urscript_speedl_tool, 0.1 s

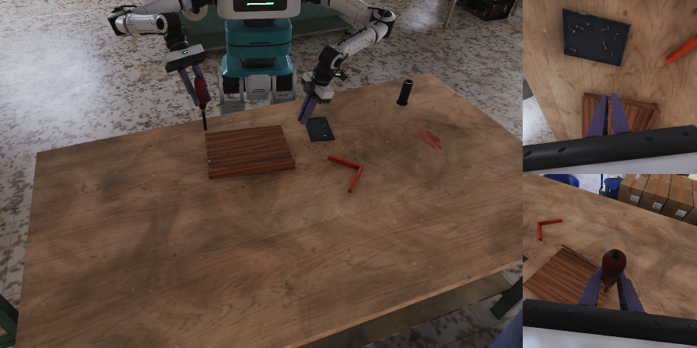R -187 669 1014, 39 72 -57, -82 0 -57, 29. L 157 828 1127, -27 96 -1, 45 12 -89, 8. Base. Camera 1693, 0 70 71, 100 0 0

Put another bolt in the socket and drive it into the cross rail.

speedl(in_tool([0.000, 0.000, 0.000, 0.00, 0.00, 0.00]), a=5) # right
rq_move(253) # right
speedl(in_tool([0.099, 0.009, -0.001, -0.05, 0.22, 0.69]), a=5) # left
rq_move(237) # left
set_base([0.000, 0.000, 0.00])
